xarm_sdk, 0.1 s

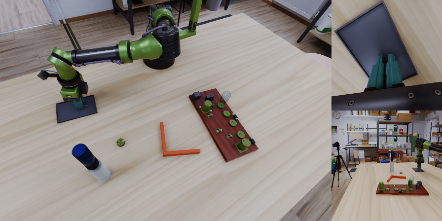R 118 -433 22, -6 -9 -99, -89 46 1, 8. Camera 622 -380 588, -45 34 -83, 52 85 7
arm.set_servo_cartesian([117.9, -432.6, 21.6, 179.6, -6.3, -117.1])
arm.set_gripper_position(73)

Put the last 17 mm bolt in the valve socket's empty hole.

arm.set_servo_cartesian([117.9, -432.6, 18.6, 179.7, -6.3, -117.2])
arm.set_gripper_position(1)
